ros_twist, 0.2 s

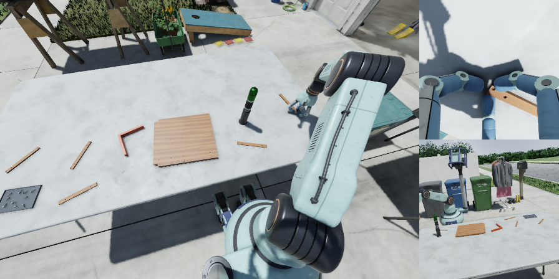R 434 -428 -1, -1 0 -100, 98 18 -1, 17, tips 0 -16 132, 14 8 132, -15 8 132. Base. Head -14 62. Camera 41 195 650, 46 -11 -88, -24 -97 0

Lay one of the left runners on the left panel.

twist: {linear: {x: 0.000, y: 0.000, z: 0.000}, angular: {x: 0.00, y: 0.00, z: 0.00}}
gripper: {position: 0.001}
thumb: {thumb_x: 0.000, thumb_y: 0.005, thumb_z: -0.004}
index: {index_x: -0.006, index_y: -0.001, index_z: -0.002}
middle: {middle_x: 0.005, middle_y: -0.006, middle_z: -0.001}
cmd_vel: {linear: {x: 0.000, y: 0.000}, angular: {z: 0.00}}
head: {pan: 0.00, tilt: 0.00}
